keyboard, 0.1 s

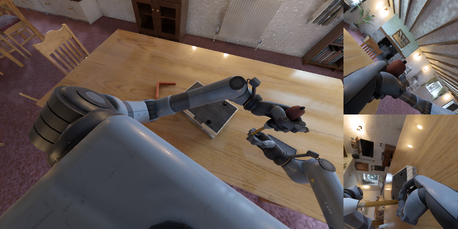R 350 508 167, -92 -23 30, 14 53 84, 0, tips 17 39 107, 24 50 109, 6 44 68, -13 42 60. L 360 328 101, 9 -2 -100, -100 1 -9, 0, tips 38 -58 105, 24 -37 71, 6 -36 70, -12 -32 64. Base. Head 35 62. Camera 650, 0 88 47, 100 0 0

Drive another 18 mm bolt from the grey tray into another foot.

R> a1
